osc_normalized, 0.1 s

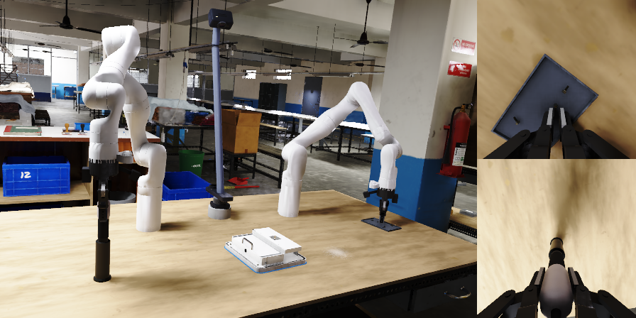R 403 -554 199, 0 1 -100, 99 -17 0, 34. L 289 689 28, 0 0 -100, -68 74 0, 8. Camera 1456 -725 551, -86 47 -18, 47 88 8

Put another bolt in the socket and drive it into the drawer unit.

[0.000, 0.000, 0.000, 0.000, 0.000, 0.000, 1.00, 0.000, 0.000, 0.000, 0.000, 0.000, 0.000, 0.79]
